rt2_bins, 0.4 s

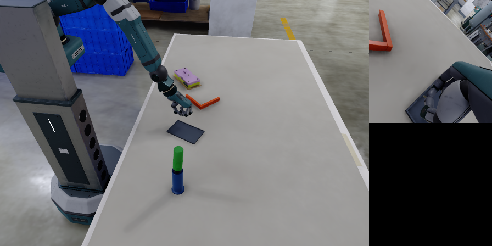R -46 -598 805, 0 9 -100, -17 -98 -8, 0, tips 18 38 106, 19 52 108, 7 44 64. Base. Camera -930 -734 1551, 74 10 -66, 14 -99 0

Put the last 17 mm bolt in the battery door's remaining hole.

0 150 140 128 158 102 84 255 128 128 128 129 128 128 128 128 129 128 128 128
